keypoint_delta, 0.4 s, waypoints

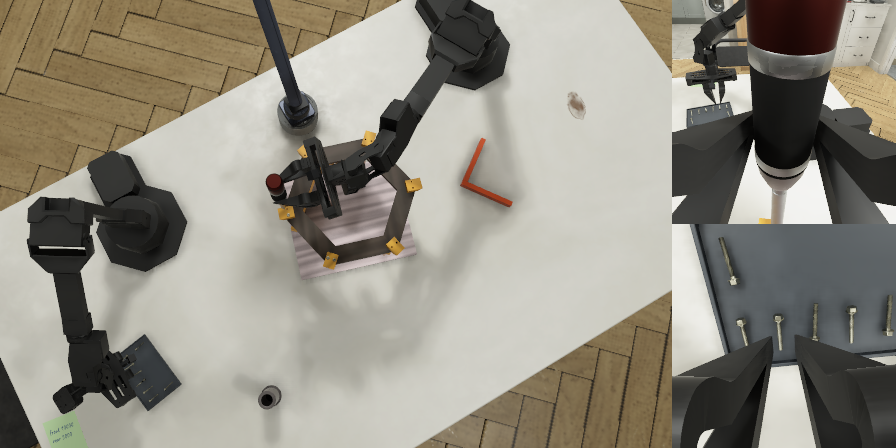R -477 1378 -78, 0 100 0, 58 1 -81, 12. L -104 1066 258, -92 28 -26, -27 0 96, 30. Camera 1414, 0 98 19, 100 0 0

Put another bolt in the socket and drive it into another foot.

R500502501502501496497501503 L501502500502499495500499504
